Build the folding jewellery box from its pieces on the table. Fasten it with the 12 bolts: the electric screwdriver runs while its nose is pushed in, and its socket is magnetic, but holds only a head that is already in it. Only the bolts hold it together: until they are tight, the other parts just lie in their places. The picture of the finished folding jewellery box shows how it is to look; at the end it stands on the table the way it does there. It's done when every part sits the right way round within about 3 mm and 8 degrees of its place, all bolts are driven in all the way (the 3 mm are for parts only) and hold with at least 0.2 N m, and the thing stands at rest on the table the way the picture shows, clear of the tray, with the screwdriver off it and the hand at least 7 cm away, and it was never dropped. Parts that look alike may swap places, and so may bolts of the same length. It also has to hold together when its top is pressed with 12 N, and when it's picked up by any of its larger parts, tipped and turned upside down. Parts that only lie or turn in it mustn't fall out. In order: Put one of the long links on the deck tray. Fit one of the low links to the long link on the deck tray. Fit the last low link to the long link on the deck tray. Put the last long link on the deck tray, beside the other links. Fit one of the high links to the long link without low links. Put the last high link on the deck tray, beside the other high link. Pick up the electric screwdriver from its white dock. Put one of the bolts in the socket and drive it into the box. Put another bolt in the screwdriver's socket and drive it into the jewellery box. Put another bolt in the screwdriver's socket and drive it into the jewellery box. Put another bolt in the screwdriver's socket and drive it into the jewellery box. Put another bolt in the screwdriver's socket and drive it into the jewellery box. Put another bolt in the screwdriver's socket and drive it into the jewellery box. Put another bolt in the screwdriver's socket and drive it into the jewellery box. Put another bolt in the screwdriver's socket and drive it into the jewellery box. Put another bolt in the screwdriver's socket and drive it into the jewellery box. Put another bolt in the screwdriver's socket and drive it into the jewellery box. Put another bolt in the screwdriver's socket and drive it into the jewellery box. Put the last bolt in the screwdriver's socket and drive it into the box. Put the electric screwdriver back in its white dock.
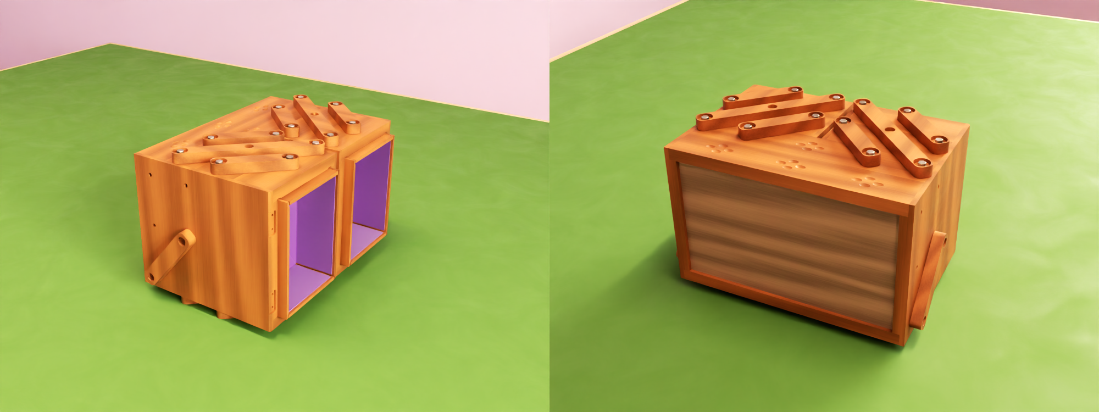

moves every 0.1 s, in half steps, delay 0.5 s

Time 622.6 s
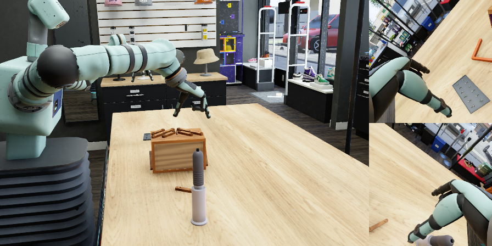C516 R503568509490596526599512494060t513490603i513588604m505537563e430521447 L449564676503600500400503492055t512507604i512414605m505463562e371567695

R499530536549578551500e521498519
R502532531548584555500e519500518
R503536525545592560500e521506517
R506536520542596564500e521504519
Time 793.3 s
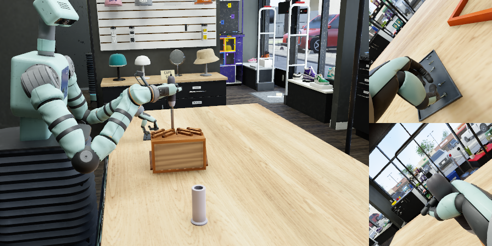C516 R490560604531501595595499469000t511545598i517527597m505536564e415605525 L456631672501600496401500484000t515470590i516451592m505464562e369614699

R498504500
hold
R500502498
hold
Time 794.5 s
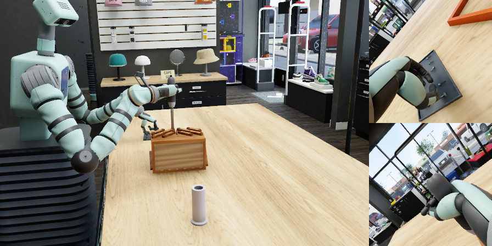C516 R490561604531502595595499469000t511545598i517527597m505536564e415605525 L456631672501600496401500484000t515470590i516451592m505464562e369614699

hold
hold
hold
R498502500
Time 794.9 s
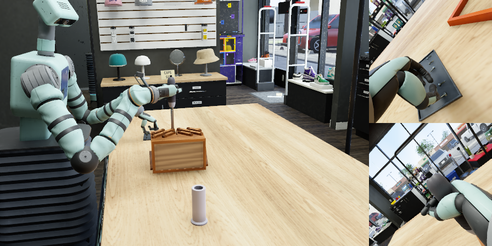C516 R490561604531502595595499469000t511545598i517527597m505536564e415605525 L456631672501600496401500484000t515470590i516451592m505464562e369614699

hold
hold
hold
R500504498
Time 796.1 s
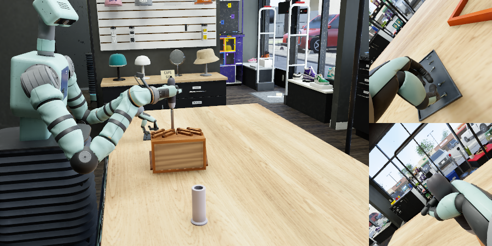C516 R490561604531502595595499469000t511545598i517527597m505536564e414606525 L456631672501600496401500484000t515470590i516451592m505464562e369614699

R500504500
Ri503488491
hold
hold
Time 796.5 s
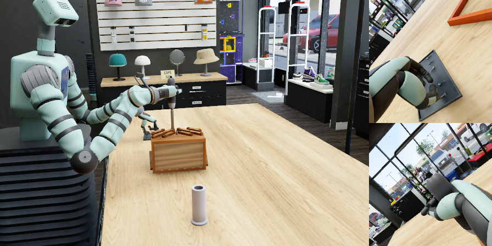C516 R490562604531502595595499469000t511545598i517527597m505536564e414606525 L456631672501600496401500484000t515470590i516451592m505464562e369614699

Ri502489492
hold
hold
hold
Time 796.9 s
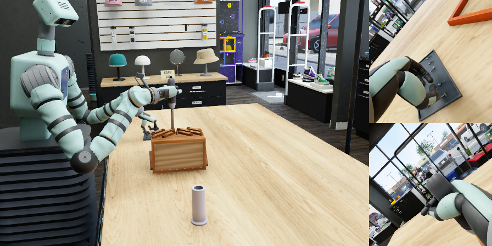C516 R490562604531502595595499469000t511545598i517527597m505535564e414606525 L456631672501600496401500484000t515470590i516451592m505464562e369614699

R498502498i503488491
hold
hold
R500504500i502489492
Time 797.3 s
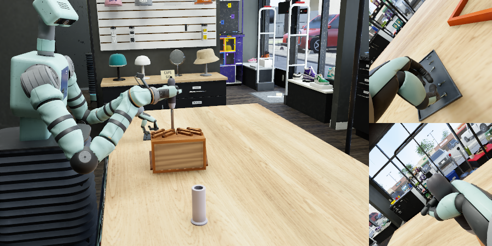C516 R490562604531502595595499469000t511545598i517527597m505535564e414606525 L456631672501600496401500484000t515470590i516451592m505464562e369614699

hold
R498502500
Ri503488491
hold
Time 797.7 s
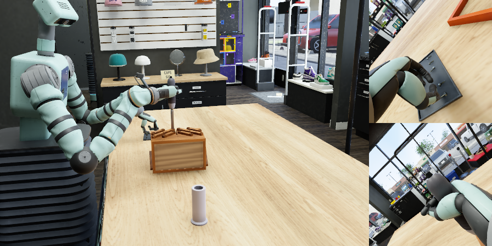C516 R490562604531502595595499469000t511545598i517527597m505535564e414606525 L456631672501600496401500484000t515470590i516451592m505464562e369614699

hold
hold
Ri502489492e440570656
hold
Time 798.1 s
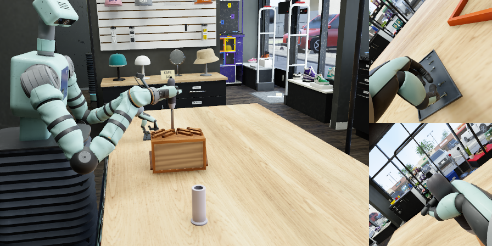C516 R490562604531503595595499469000t511545598i517527597m505535564e414606525 L456631672501600496401500484000t515470590i516451592m505464562e369614699

hold
Ri503488491
hold
hold
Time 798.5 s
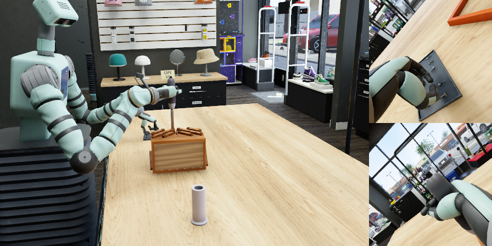C516 R490562604531503595595498469000t511545598i517527597m505535564e410612537 L456631672501600496401500484000t515470590i516451592m506464562e369614699

Ri502489491
hold
Ri502489492
Ri502490493
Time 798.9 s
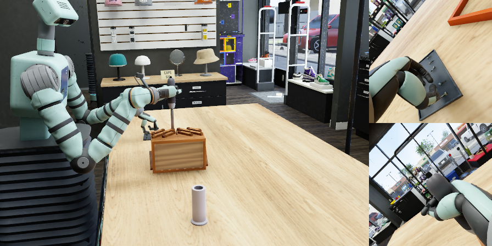C516 R490562604531503595595499469000t511545598i517527597m505535564e407614544 L456631672501600496401500484000t515470590i516451592m505464562e369614699

hold
hold
hold
hold
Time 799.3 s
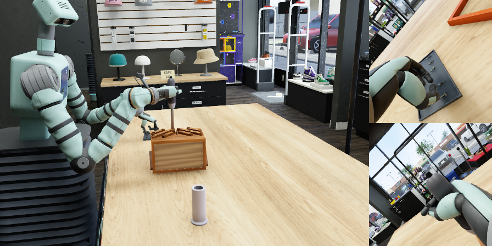C516 R490562604531503595595499469000t511545598i517526596m505535564e407614545 L456631672501600496401500484000t515470590i516451592m505464562e369614699

hold
hold
hold
hold
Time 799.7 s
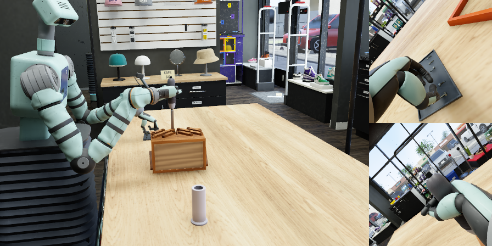C516 R490562604531503595595499469000t511545598i517527597m505535564e407614545 L456631672501600496401500484000t515470590i516451592m505464562e369614699

hold
hold
hold
hold
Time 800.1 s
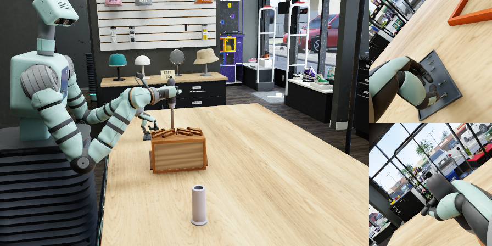C516 R490562604531503595595499469000t511545598i517527597m505535564e407614545 L456631672501600496401500484000t515470590i516451592m505464562e369614699

hold
hold
hold
hold
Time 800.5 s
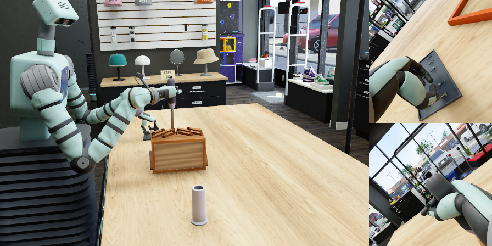C516 R490562604531503595595499469000t511545598i517527597m505535564e407614545 L456631672501600496401500484000t515470590i516451592m505464562e369614699

hold
hold
hold
hold
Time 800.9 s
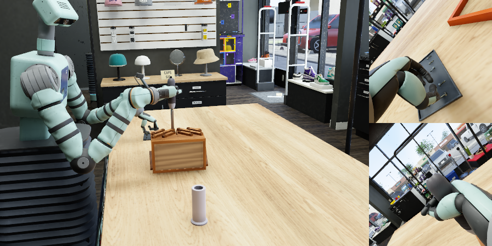C516 R490562604531503595595499469000t511545598i517527597m505535564e407614545 L456631672501600496401500484000t515470590i516451592m506464562e369614699

hold
hold
hold
hold
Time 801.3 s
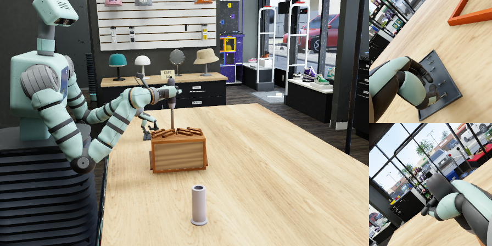C516 R490562604531503595595499469000t511545598i517527597m505535564e407614545 L456631672501600496401500484000t515470590i516451592m506464562e369614699

hold
hold
hold
hold
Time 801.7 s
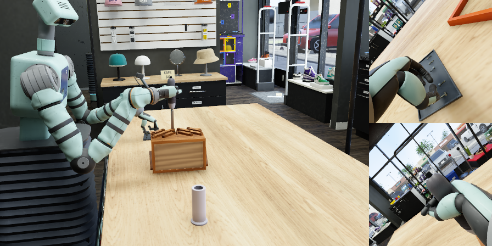C516 R490562604531503595595499469000t511545598i517527597m505535564e407614545 L456631672501600496401500484000t515470590i516451592m505464562e369614699

hold
hold
hold
hold
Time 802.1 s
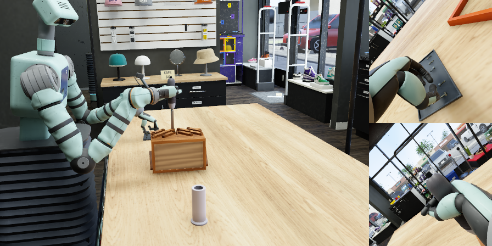C516 R490562604531503595595499469000t511545598i517527597m505535564e407614545 L456631672501600496401500484000t515470590i516451592m505464562e369614699

hold
hold
hold
hold
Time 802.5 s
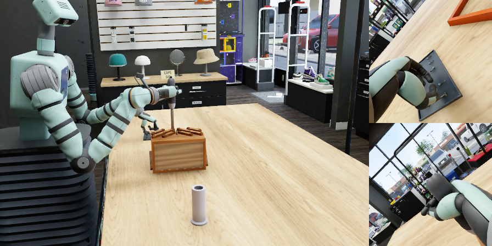C516 R490562604531503595595499469000t511545598i517527597m505535564e407614545 L456631672501600496401500484000t515470590i516451592m505464562e369614699

hold
hold
hold
hold
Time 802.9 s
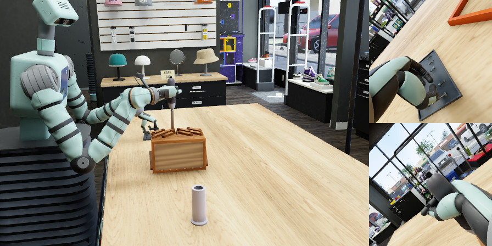C516 R490562604531503595595499469000t511545598i517527597m505535564e407614545 L456631672501600496401500484000t515470590i516451592m505464562e369614699

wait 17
L499498496
L501502490
L504506485500498500500
L504510483500496500500
L502510486
L501510492500498500500
L501508496
L500504498
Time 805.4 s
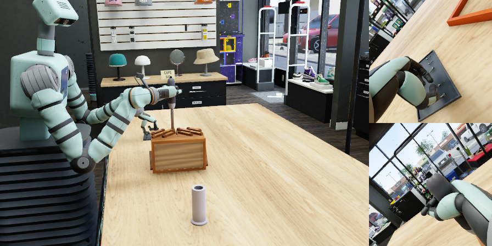C516 R490562604531503595595499469000t511545598i517527597m505535564e407614545 L456632671501600496401500484000t515470590i516451592m505464562e369615697

hold
hold
hold
hold
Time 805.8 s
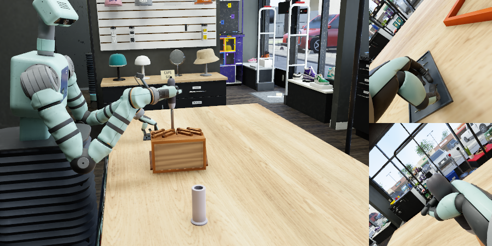C516 R490562604531503595595499469000t511545598i517527597m505535564e407614545 L457635669501600496402500482000t515470590i516451592m505464562e369615696

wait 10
L500500498
L500502498
L500502500
hold
L498500498
Lt500499500i500501500
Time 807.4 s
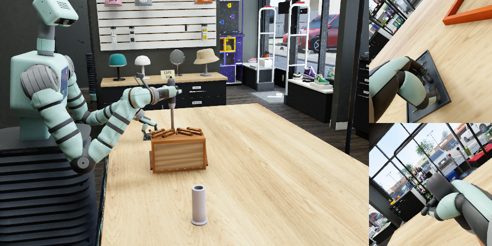C516 R490562604531503595595499469000t511545598i517527597m505535564e407614545 L457635669501600496402500482000t515470590i516451592m506464562e369615696

Lt500495500i500505500
L500498500
Li500505500
Lt500501500i500501500
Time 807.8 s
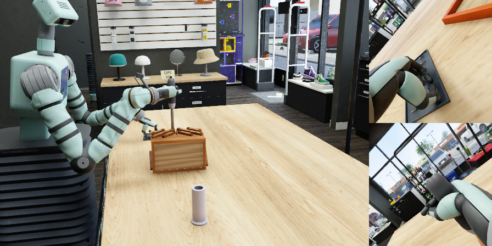C516 R490562604531503595595499469000t511545598i517527597m505535564e407614545 L457636669501600496402500482000t515470590i516451592m506464562e369615696

Lt500500499i500501499m500500499
Lm500500498
Lt500498499i500502499
Lm500500498
